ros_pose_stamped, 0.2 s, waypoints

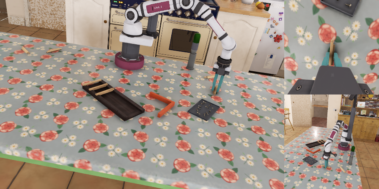R 167 486 18, 0 0 -100, -23 -97 0, 14. Camera 1395 191 644, -86 -6 -51, -13 98 12
pose: {position: {x: 0.1670, y: 0.4858, z: 0.0179}, orientation: {x: -0.993, y: 0.115, z: -0.002, w: 0.000}}
gripper: {position: 0.0141}

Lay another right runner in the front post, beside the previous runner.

pose: {position: {x: 0.1711, y: 0.4800, z: 0.0339}, orientation: {x: -0.993, y: 0.115, z: -0.003, w: 0.001}}
gripper: {position: 0.0103}
